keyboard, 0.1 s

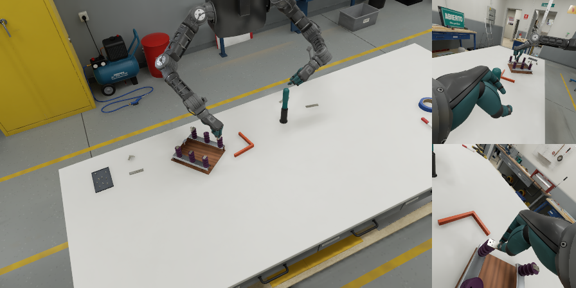R -89 1201 1229, 3 100 -4, 84 -5 -54, 0, tips 16 38 124, 17 51 125, 6 45 63, -10 43 56. L 336 1123 1562, -67 71 22, 37 6 93, 19, tips 16 -23 124, 15 -71 125, 6 -44 74, -10 -40 66. Base. Camera 1340, -6 71 70, 100 8 0

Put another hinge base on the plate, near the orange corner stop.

R> f1 L> x1
